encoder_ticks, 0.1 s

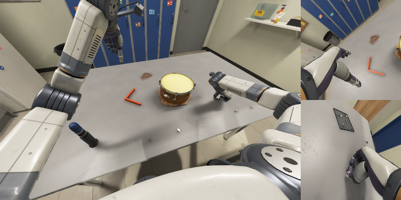R joints 59 75 -76 79 51 -90 118, 453 -650 5, 0 0 -100, -31 -95 0, 1, tips 17 34 107, 19 56 108, 6 43 69, -9 41 61, -21 41 55. L joints 82 -4 -39 77 27 -114 44, 621 -28 346, 0 0 -100, -100 0 0, 96, tips 15 12 123, 21 -106 124, 4 -106 125, -13 -107 122, -28 -104 102. Torso joints 605. Base. Head -17 48. Camera 126 -24 555, 64 -20 -74, -30 -95 0
2725,2897,1182,2948,2631,1029,3385,1,17,34,107,19,56,108,6,43,69,-9,41,61,-21,41,55,2986,2000,1603,2921,2352,749,2545,96,15,12,123,21,-106,124,4,-106,125,-13,-107,122,-28,-104,102,605,0,0,2048,1852,2590

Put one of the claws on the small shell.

2749,2914,1201,2973,2634,988,3366,0,17,35,105,19,53,107,6,43,68,-10,41,61,-21,41,55,2986,2000,1603,2922,2352,748,2545,96,15,12,123,21,-106,124,4,-106,125,-13,-107,122,-28,-104,102,605,0,0,2048,1852,2590
